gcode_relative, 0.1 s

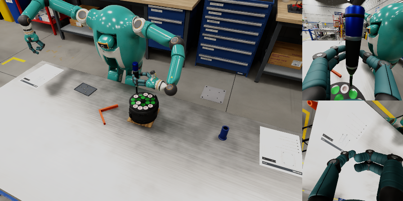R 369 -468 227, 0 0 -100, -57 82 0, 0, tips 0 0 145, 12 11 108, -12 11 109. L 394 369 267, -17 -99 0, -99 17 -1, 28, tips 0 23 145, 12 -22 146, -12 -23 146. Base. Camera 1305 875 1007, -68 -31 -67, -41 91 -1

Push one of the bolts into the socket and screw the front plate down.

T2 G91 G1 X0.1 Y0.0 Z-0.8 A0.0 B0.0 C0.0 S13.4
